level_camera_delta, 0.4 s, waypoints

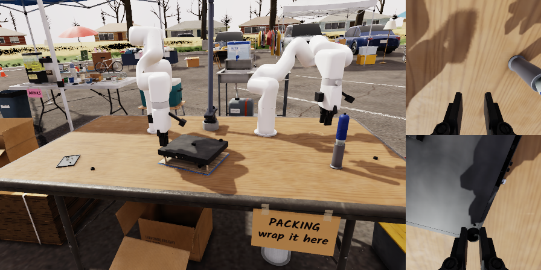R -191 408 1015, 0 100 0, -18 0 -98, 15. L 523 350 1037, -1 100 1, 7 1 -100, 28. Camera 524, -2 36 93, 100 5 0

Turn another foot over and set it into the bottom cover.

R500501499500500500485 L600530470500500500500
